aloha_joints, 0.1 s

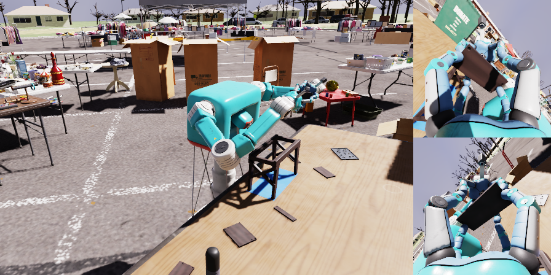R joints 64 48 -31 113 -59 37 -29, 421 -13 391, 0 100 -1, -1 -1 -100, 80, tips 0 -47 123, 50 0 123, 0 46 123, -50 0 123. L joints 69 55 -41 114 -44 29 -41, 421 15 391, 0 -100 0, 0 0 100, 80, tips 0 47 123, 50 0 123, 0 -46 123, -50 0 123. Torso joints 349. Base. Camera 850 -1279 722, -56 74 -38, 80 60 -2
[1.206, 0.966, -0.713, 1.989, -0.773, 0.505, -0.712, 0.63, 0.000, 0.047, 0.123, 0.050, 0.000, 0.123, 0.000, -0.046, 0.123, -0.050, 0.000, 0.123, 1.112, 0.833, -0.539, 1.975, -1.035, 0.647, -0.509, 0.63, 0.000, -0.047, 0.123, 0.050, 0.000, 0.123, 0.000, 0.046, 0.123, -0.050, 0.000, 0.123, 0.349, 0.000, 0.000, 0.000]

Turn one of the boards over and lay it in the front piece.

[1.208, 0.965, -0.716, 1.990, -0.774, 0.502, -0.711, 0.75, 0.000, 0.058, 0.123, 0.018, 0.000, 0.118, 0.000, -0.057, 0.123, -0.019, 0.000, 0.118, 1.114, 0.832, -0.541, 1.975, -1.038, 0.645, -0.507, 0.63, 0.000, -0.046, 0.124, 0.036, 0.000, 0.122, 0.000, 0.047, 0.123, -0.035, 0.000, 0.122, 0.349, 0.000, 0.000, 0.000]
